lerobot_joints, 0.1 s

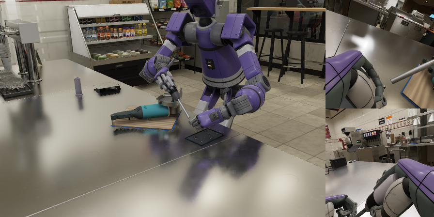R joints 71 17 -50 108 23 -50 69, 558 122 188, 15 75 -65, 95 8 31, 29, tips 14 24 124, 24 67 126, 6 69 125, -10 43 56. L joints 58 36 -8 67 94 -70 -7, 578 247 63, -14 -81 -57, -99 16 1, 0, tips 18 -39 106, 19 -51 108, 7 -45 63, -10 -43 56. Torso joints 375. Base. Camera 1572 925 572, -72 -61 -34, -64 77 -2
{"right_j1.pos": 71.0, "right_j2.pos": 17.3, "right_j3.pos": -49.6, "right_j4.pos": 107.5, "right_j5.pos": 22.8, "right_j6.pos": -50.1, "right_j7.pos": 69.4, "right_grip.pos": 30, "right_thumb_x.pos": 13.9, "right_thumb_y.pos": 23.6, "right_thumb_z.pos": 124.4, "right_index_x.pos": 24.2, "right_index_y.pos": 66.9, "right_index_z.pos": 125.8, "right_middle_x.pos": 5.8, "right_middle_y.pos": 68.6, "right_middle_z.pos": 124.6, "right_ring_x.pos": -10.1, "right_ring_y.pos": 43.0, "right_ring_z.pos": 55.5, "left_j1.pos": 57.9, "left_j2.pos": 36.3, "left_j3.pos": -8.1, "left_j4.pos": 66.6, "left_j5.pos": 94.4, "left_j6.pos": -69.8, "left_j7.pos": -6.5, "left_grip.pos": 0, "left_thumb_x.pos": 18.0, "left_thumb_y.pos": -38.9, "left_thumb_z.pos": 106.4, "left_index_x.pos": 19.4, "left_index_y.pos": -50.9, "left_index_z.pos": 108.2, "left_middle_x.pos": 6.8, "left_middle_y.pos": -45.1, "left_middle_z.pos": 62.6, "left_ring_x.pos": -9.9, "left_ring_y.pos": -43.2, "left_ring_z.pos": 55.6, "t1.pos": 375.4, "forward.pos": 0.0, "left.pos": 0.0, "turn_left.pos": 0.0}

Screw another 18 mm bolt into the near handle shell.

{"right_j1.pos": 71.0, "right_j2.pos": 17.3, "right_j3.pos": -49.6, "right_j4.pos": 107.7, "right_j5.pos": 22.8, "right_j6.pos": -50.2, "right_j7.pos": 69.4, "right_grip.pos": 15, "right_thumb_x.pos": 18.9, "right_thumb_y.pos": 53.6, "right_thumb_z.pos": 114.4, "right_index_x.pos": 21.3, "right_index_y.pos": 50.6, "right_index_z.pos": 120.7, "right_middle_x.pos": 6.6, "right_middle_y.pos": 58.2, "right_middle_z.pos": 121.2, "right_ring_x.pos": -9.8, "right_ring_y.pos": 43.7, "right_ring_z.pos": 55.5, "left_j1.pos": 57.9, "left_j2.pos": 36.4, "left_j3.pos": -8.1, "left_j4.pos": 66.7, "left_j5.pos": 94.3, "left_j6.pos": -69.8, "left_j7.pos": -6.5, "left_grip.pos": 0, "left_thumb_x.pos": 20.1, "left_thumb_y.pos": -51.2, "left_thumb_z.pos": 99.0, "left_index_x.pos": 21.4, "left_index_y.pos": -39.6, "left_index_z.pos": 100.3, "left_middle_x.pos": 6.7, "left_middle_y.pos": -45.1, "left_middle_z.pos": 62.5, "left_ring_x.pos": -9.9, "left_ring_y.pos": -43.2, "left_ring_z.pos": 55.6, "t1.pos": 375.5, "forward.pos": 0.0, "left.pos": 0.0, "turn_left.pos": 0.0}
